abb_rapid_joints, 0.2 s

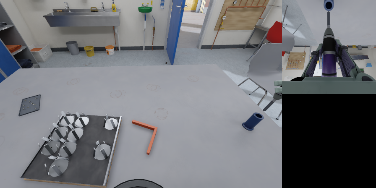R joints 105 94 -61 71 -71 80 148, 575 -561 259, 71 2 -71, -3 100 0, 32. Torso joints 568. Base. Camera 240 -4 545, 74 -3 -67, -4 -100 0
MoveAbsJ [105.4,93.6,-61.4,70.9,-70.7,80.4,147.6], vmax, fine, tool0;
g_MoveTo 32.2;
Set_torso [568.3];
Set_base [0.0,0.0,0.0];

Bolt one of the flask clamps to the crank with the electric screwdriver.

MoveAbsJ [105.4,93.7,-61.3,70.9,-70.6,80.4,147.6], vmax, fine, tool0;
g_MoveTo 20.1;
Set_base [-0.5,2.0,-0.1];
